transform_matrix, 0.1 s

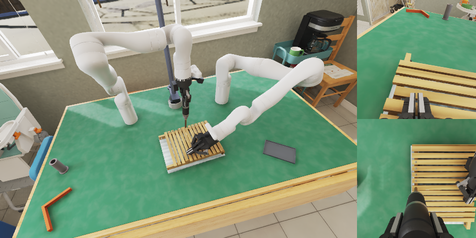R 281 22 260, 0 0 -100, 100 7 0, 36. L 457 -2 69, 7 -86 -50, -97 -17 15, 3. Camera 908 -95 795, -69 8 -72, 21 97 -10
right matrix: -0.075 0.997 0.000 0.281 0.997 0.075 0.000 0.022 0.000 0.000 -1.000 0.260; gripper: 0.036
left matrix: 0.211 -0.975 0.070 0.457 -0.478 -0.166 -0.863 -0.002 0.853 0.149 -0.501 0.069; gripper: 0.003

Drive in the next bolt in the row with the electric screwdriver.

right matrix: -0.073 0.997 -0.001 0.282 0.997 0.073 -0.006 0.020 -0.006 -0.001 -1.000 0.253; gripper: 0.027
left matrix: 0.213 -0.975 0.068 0.456 -0.481 -0.165 -0.861 -0.001 0.851 0.151 -0.504 0.067; gripper: 0.007
